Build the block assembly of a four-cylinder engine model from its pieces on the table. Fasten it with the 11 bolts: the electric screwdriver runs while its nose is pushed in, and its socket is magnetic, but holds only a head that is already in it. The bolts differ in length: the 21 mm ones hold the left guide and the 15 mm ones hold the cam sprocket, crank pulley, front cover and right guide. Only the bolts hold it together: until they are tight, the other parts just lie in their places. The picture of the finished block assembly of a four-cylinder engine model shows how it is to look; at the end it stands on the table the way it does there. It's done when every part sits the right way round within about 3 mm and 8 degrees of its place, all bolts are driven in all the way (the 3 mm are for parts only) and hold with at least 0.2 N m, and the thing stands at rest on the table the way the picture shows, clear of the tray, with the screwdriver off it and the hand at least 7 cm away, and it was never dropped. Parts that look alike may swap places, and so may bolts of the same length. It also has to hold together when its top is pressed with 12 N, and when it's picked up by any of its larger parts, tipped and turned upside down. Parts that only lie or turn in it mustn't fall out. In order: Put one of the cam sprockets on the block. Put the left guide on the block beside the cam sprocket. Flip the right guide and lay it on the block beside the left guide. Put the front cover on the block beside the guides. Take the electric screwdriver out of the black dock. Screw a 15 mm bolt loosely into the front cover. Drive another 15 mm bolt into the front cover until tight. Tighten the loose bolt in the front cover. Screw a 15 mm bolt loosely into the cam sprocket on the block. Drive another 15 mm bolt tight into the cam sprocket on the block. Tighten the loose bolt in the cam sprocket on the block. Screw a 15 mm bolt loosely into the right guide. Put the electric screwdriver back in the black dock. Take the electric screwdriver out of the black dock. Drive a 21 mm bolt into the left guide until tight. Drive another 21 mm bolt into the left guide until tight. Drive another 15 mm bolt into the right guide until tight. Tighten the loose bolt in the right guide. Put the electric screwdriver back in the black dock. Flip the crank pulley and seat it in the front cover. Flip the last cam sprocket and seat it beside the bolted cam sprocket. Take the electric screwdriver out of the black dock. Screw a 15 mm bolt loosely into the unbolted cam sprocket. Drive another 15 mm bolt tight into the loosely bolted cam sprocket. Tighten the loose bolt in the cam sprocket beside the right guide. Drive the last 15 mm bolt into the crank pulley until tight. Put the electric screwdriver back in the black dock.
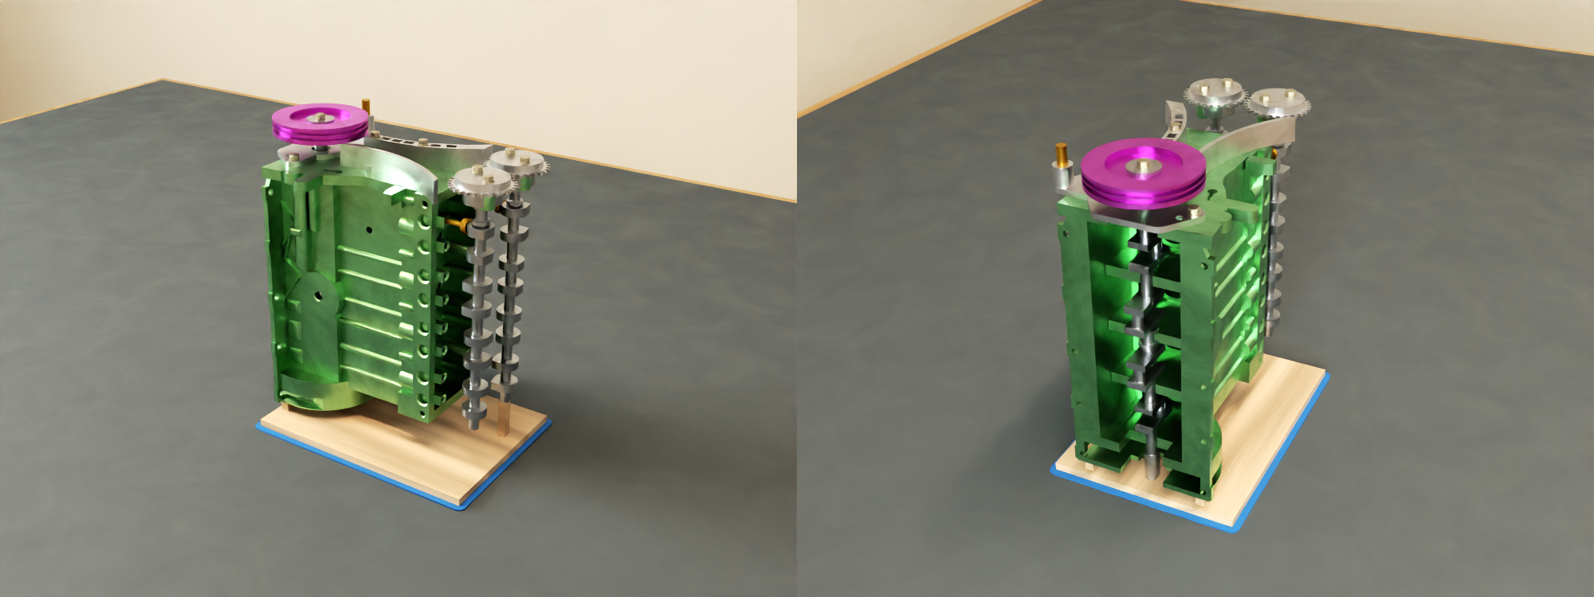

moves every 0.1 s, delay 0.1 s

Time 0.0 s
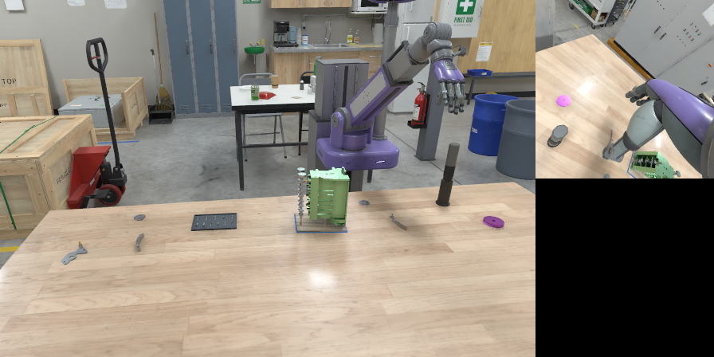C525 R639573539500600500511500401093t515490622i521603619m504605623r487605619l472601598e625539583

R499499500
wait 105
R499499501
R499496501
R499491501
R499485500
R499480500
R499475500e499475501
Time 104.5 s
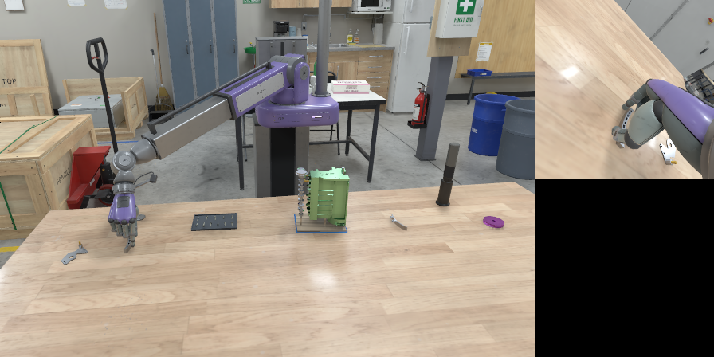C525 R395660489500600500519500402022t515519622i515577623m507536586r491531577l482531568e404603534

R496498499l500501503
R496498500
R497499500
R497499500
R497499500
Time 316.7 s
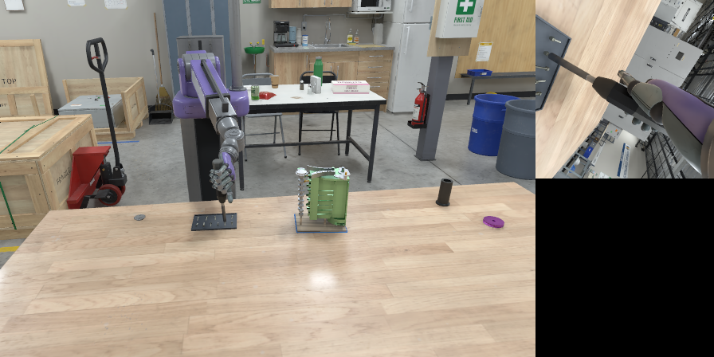C525 R452628507427532440565507425000t565596579i522548591m505539586r489536581l472543577e461598580

R499502500
hold
hold
hold
hold
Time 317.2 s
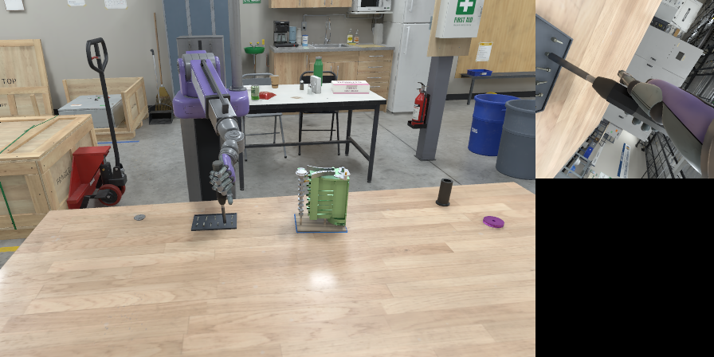C525 R451629507427532440565507425000t565596579i522548591m505539586r489536581l472543577e461599580

R499498501500500500500
hold
hold
R499499501
hold
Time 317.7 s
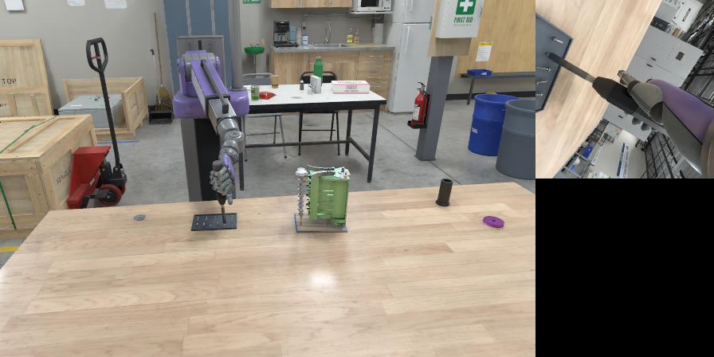C525 R451629507427532440565508425000t565596579i522548591m505539586r489536581l472543577e461600580

hold
hold
R499499500
hold
hold
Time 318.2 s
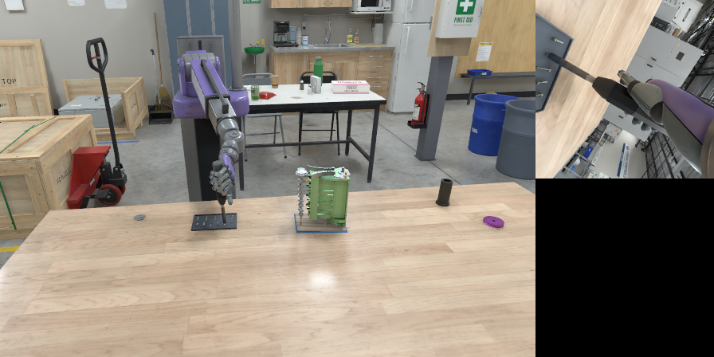C525 R451629507427532440565508425000t565596579i522548591m505539586r489536581l472543577e461600580

hold
hold
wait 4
R498499501
R497499501
R495499500
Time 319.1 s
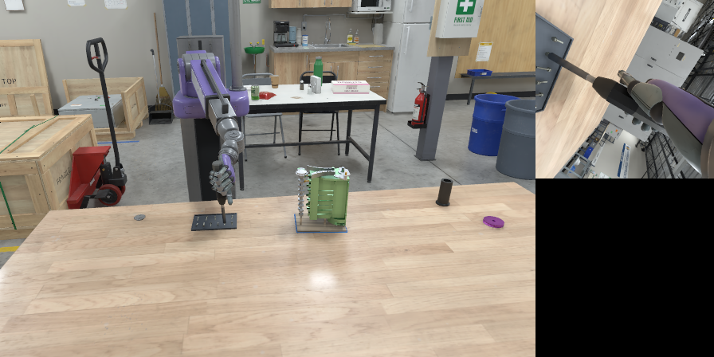C525 R451629507427532440565508425000t565596579i522548591m505539586r489536581l472543577e461600580

R495499500
R496499500
hold
hold
hold
hold
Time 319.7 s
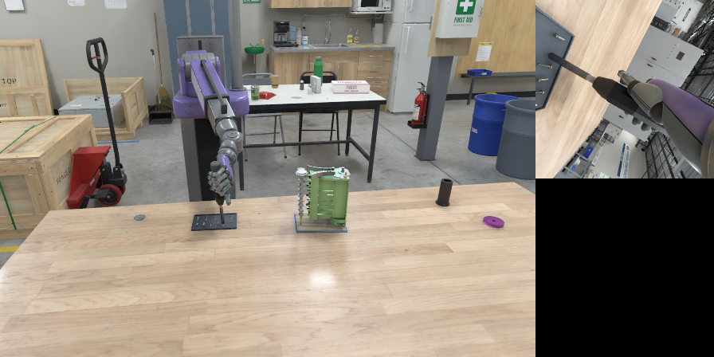C525 R450629507427532440565508425000t565596579i522548591m505539586r489536581l472543577e460600579

hold
hold
hold
hold
hold
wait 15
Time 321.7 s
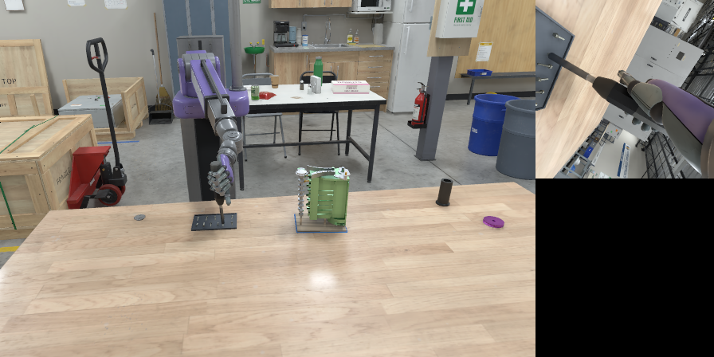C525 R450629507427532440565508425000t565596579i522548591m505539586r489536581l472543577e460600579

hold
hold
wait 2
R499494501
R500488502500502500500
R501484505501507499500
